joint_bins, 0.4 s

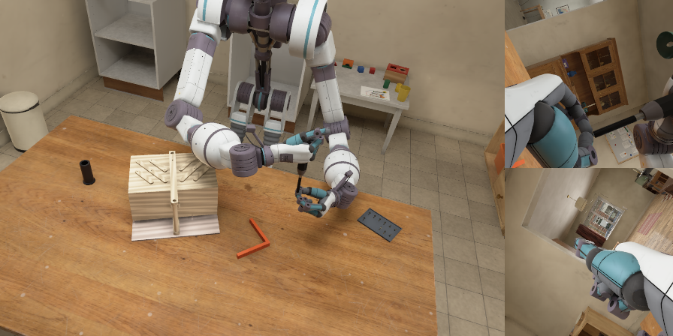R joints 68 -1 -51 76 129 -65 17, 549 339 440, -91 40 12, 41 91 8, 0, tips 86 116 98, 32 54 86, 7 46 73. L joints 11 22 13 98 128 -46 3, 625 315 227, 25 -92 30, -96 -27 -3, 0, tips 24 -50 133, 28 -65 135, 9 -55 83. Torso joints 516. Base. Camera 1587 381 1150, -74 -17 -65, -29 95 8

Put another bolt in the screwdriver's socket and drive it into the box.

132 128 128 130 129 130 132 0 128 128 128 128 128 128 128 128 128 128 128 128 128 128 128 128 0 128 128 128 128 128 128 128 128 128 128 128 128 128
